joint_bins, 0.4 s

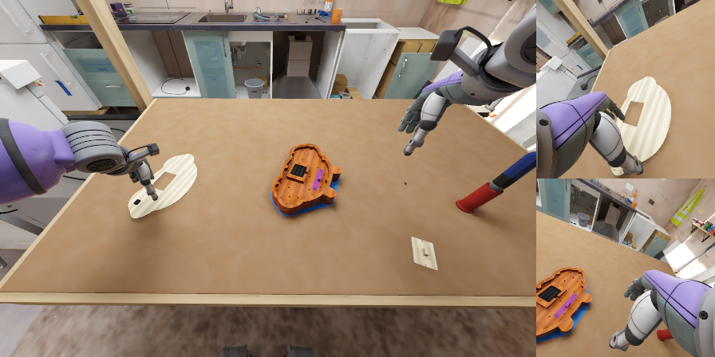R joints 111 70 -62 124 67 -96 73, 482 -285 1026, -5 8 -100, 91 -40 -8, 74, tips 16 4 124, 21 92 126, 4 94 125, -12 95 122. L joints 125 69 -114 113 51 -66 87, 503 334 842, -10 -5 -99, -86 -50 11, 53, tips 15 1 124, 15 -91 126, 7 -43 74, -10 -40 66. Torso joints 381. Base. Head 0 50. Camera 178 0 1256, 64 0 -76, 0 -100 0

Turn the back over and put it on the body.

120 121 133 103 156 132 154 114 127 134 128 128 116 128 128 116 128 128 116 128 116 106 134 96 122 109 171 74 129 117 114 129 142 114 128 128 128 128 128 128 128 128 128 128 128 128
